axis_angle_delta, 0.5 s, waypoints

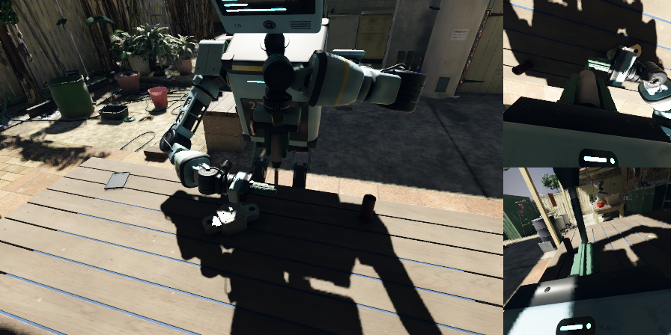R 475 79 171, 0 100 -1, 100 0 0, 3. L 478 90 312, -1 -1 -100, -1 -100 1, 33. Base. Camera 1108 221 690, -79 -26 -55, -28 96 -4

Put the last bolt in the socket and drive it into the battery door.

right position: -0.1 0.0 -0.1; rotation: 0.98 -0.14 0.16 0.5; gripper: 0.6
left position: 0.0 0.0 -0.3; rotation: -0.26 -0.90 -0.35 0.1; gripper: 0.0
base: 0.0 0.0 0.0
